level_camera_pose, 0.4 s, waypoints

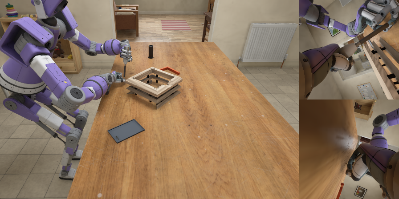R -163 625 1174, 79 39 48, -54 4 84, 0, tips 17 39 106, 19 51 108, 7 45 63, -10 43 56. L -101 462 1154, 73 5 -68, 67 16 73, 0, tips 35 -64 102, 20 -38 68, 5 -37 67, -10 -33 63. Base. Camera 638, 0 56 83, 100 -1 0
R459656544579539548446504584000t500500500i500500500m500500500r500500500 L475615538573505432567516573000t500500500i500500500m500500500r500500500 B500500500

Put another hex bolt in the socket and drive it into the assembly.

R459656544578540549445505584000t500504498i501496498r500499501 L477618537572511431567519572000t500498499i501493491m500491490r499490490
